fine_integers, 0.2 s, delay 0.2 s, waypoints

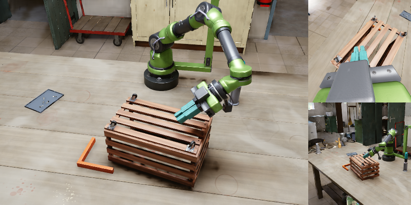R 508 134 213, 32 -76 -57, -85 -50 19, 6. Camera 1207 175 805, -78 -14 -61, -17 99 -1
50797,13380,21261,20996,-10685,9351,619

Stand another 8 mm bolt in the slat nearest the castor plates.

53323,19956,19898,19206,-12256,11502,377
